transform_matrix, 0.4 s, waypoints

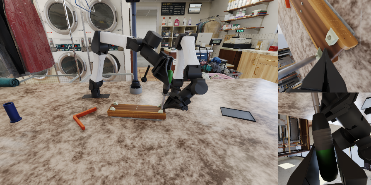R 375 148 968, 54 66 -53, -81 58 -10, 33. L 350 140 821, 22 -76 -61, -10 60 -79, 0. Camera 922 -11 1167, -91 4 -41, 5 100 -1
right matrix: -0.242 -0.809 0.536 0.375 -0.477 0.580 0.660 0.148 -0.845 -0.096 -0.526 0.968; gripper: 0.033
left matrix: -0.971 -0.100 0.218 0.350 -0.234 0.600 -0.765 0.140 -0.054 -0.793 -0.606 0.821; gripper: 0.000

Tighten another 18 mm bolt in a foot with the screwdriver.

right matrix: -0.243 -0.807 0.538 0.376 -0.477 0.583 0.658 0.147 -0.845 -0.096 -0.527 0.968; gripper: 0.023
left matrix: -0.971 -0.101 0.217 0.350 -0.234 0.601 -0.765 0.140 -0.053 -0.793 -0.607 0.821
